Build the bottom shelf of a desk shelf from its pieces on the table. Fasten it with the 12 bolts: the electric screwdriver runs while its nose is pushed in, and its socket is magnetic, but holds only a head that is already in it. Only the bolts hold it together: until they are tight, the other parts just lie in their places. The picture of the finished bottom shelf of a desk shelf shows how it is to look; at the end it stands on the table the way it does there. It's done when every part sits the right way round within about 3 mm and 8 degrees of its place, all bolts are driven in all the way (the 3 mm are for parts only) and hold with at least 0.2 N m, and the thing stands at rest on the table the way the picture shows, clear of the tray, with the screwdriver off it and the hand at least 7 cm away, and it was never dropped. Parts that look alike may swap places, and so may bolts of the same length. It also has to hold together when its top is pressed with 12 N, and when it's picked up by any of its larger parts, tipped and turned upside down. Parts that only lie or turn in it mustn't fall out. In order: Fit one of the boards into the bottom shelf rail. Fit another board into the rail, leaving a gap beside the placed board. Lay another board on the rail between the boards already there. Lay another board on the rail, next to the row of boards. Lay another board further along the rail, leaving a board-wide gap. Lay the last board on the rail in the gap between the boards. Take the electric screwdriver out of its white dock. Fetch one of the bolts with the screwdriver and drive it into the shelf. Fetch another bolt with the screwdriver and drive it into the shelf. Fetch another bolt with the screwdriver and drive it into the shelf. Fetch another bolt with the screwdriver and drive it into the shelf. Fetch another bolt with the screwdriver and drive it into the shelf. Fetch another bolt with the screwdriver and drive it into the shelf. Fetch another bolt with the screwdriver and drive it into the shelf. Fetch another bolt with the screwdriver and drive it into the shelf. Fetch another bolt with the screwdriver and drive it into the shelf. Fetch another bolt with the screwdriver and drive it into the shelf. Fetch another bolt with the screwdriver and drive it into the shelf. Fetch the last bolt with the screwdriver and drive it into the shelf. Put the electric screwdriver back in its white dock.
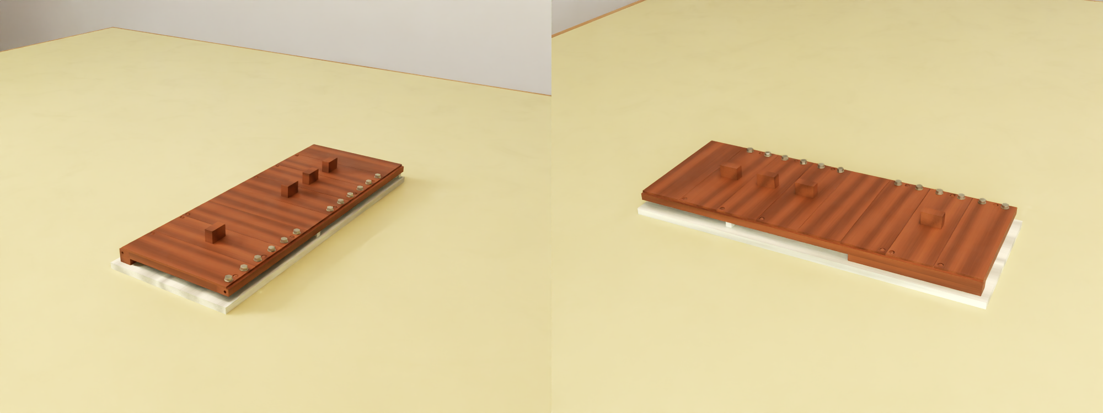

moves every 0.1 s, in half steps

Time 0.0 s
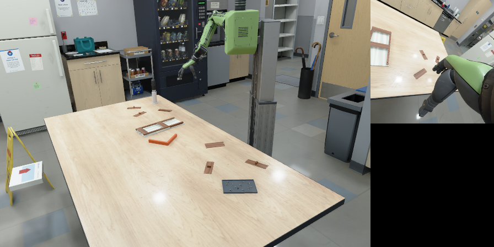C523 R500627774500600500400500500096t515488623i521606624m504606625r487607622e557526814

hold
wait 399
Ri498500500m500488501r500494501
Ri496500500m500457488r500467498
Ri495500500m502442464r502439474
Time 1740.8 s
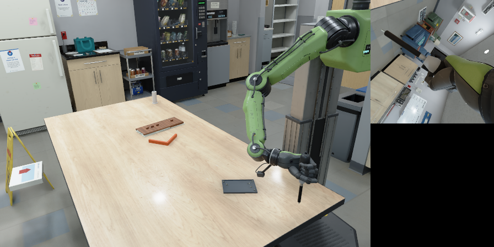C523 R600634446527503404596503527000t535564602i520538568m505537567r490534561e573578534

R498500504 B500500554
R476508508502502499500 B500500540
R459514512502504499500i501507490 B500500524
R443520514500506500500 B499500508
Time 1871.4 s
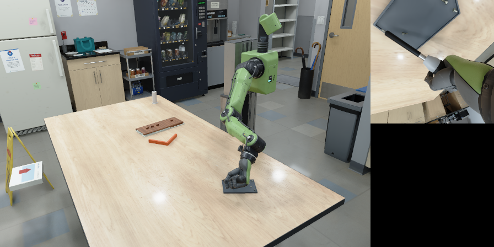C523 R532668490409518462534583457000t535564602i520538568m506537567r490534561e553635587

hold
hold
Rm500509492
hold
hold
Rm499509492
hold
Ri500506490
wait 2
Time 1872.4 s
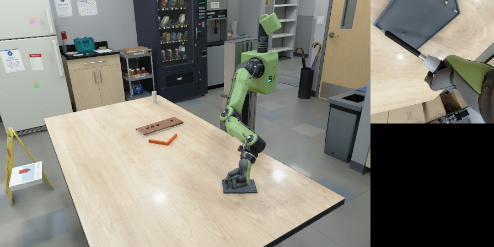C523 R532668490409518462534583457000t535564602i520538568m505537567r490534561e553635587

hold
Rr499510493
hold
hold
Ri501506490
hold
hold
Rm500509491
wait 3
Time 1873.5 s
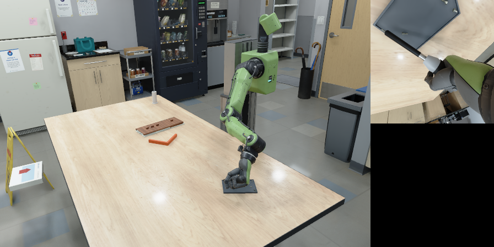C523 R532668490409518462534583457000t535564602i520538568m505537567r490535561e553635587

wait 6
Rm501509492
hold
Rr500509492
hold
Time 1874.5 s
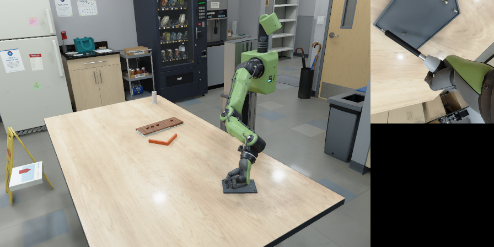C523 R532668490409518462534583457000t535564602i520538568m506537567r491534561e553635587

hold
Rm500509492
hold
hold
Rm499509492
Rr499510493
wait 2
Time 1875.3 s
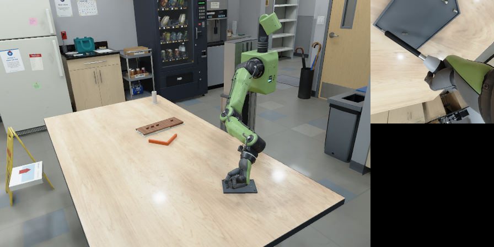C523 R532668490409518462534583457000t535564602i520538568m505537567r491534561e553635587

hold
hold
hold
hold
Rr498509492
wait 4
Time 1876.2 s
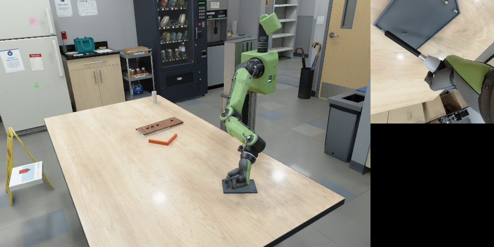C523 R532668490409518462534583457000t535564602i520538568m505537567r490534561e553635587

hold
Rr500510493
Rm501509491
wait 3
Rm500509492
hold
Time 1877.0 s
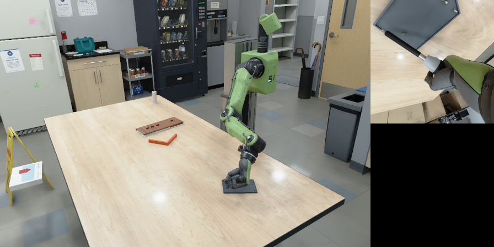C523 R532668490409518462534583457000t535564602i520538568m506537567r491535561e553635587

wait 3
R502490499
R503480500500500500500m499509492r499509492
R503474500500502500500
R501474502500502500500
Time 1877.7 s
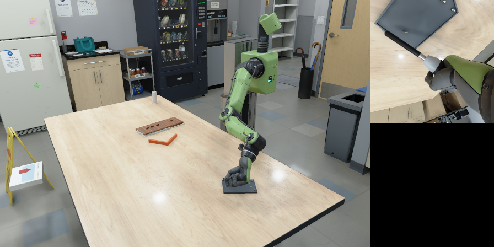C523 R532666490409517462534584457000t535564602i520538568m505537567r491534561e552634586

R502472499
R502474499500500500500
R502482499500500500500
hold
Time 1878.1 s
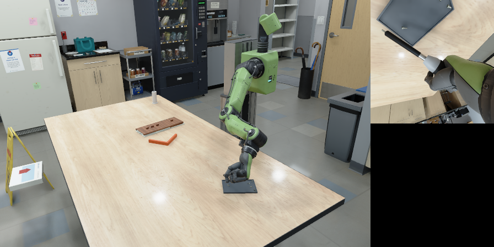C523 R532660490408516463532584456000t535564602i520538568m505537567r491534560e552633586

hold
Rm500509492
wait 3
R503498500
R503488500r499510493
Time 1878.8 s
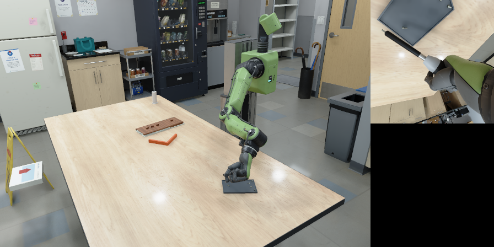C523 R532660490408515463532584456000t535564602i520538568m505537567r491534560e552633586

R502472499e502474499
R502456499e503454500
R501444502e503440500
R501440502m501509492e503436500
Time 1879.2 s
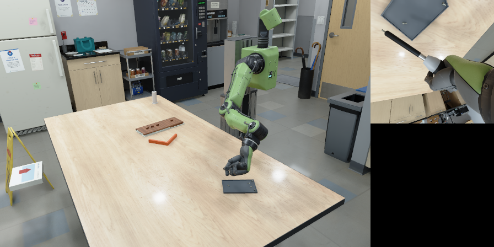C523 R532650490408515463531584456000t535564602i520538568m505537567r491535561e552626586

R502438499e503430500
R503442500e504430502
R503450500e502434503
R501462502e504444505
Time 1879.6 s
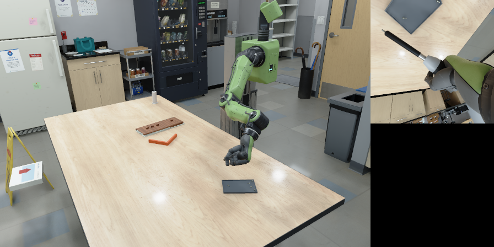C523 R532639490408515463531584456000t535564602i520538568m506537567r491534561e551615585

R501478502m500509492e504462505
Ri501506489
hold
R503502498
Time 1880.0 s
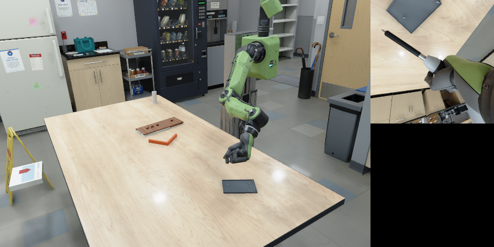C523 R531638490408515463532584456000t535564602i520538567m506537567r491534561e551610586

Rm499509492
hold
hold
hold
R503496500
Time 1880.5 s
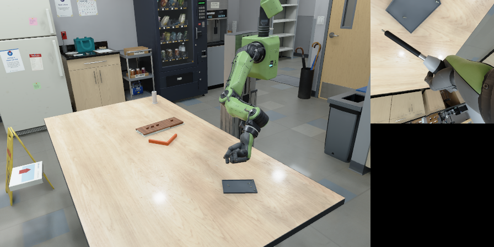C523 R532638490408515463532584456000t535564602i520538567m505537567r490535561e552610586

R503488500
R502472499e502474499
R502456499i500506490e503454500
R501444502e503440500
